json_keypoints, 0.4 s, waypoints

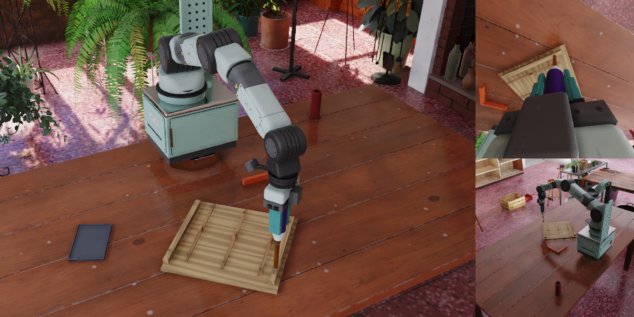R 648 -69 188, 0 -1 -100, 55 -84 1, 35. Camera 1553 -698 1068, -73 42 -54, 48 88 2
{"arm": {"points": [647.9, -68.1, 308.1, 633.2, -45.8, 187.8, 663.6, -92.1, 188.3]}}

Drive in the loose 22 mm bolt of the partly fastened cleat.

{"arm": {"points": [643.5, -69.5, 306.5, 631.5, -51.4, 186.3, 656.4, -89.4, 186.7]}}
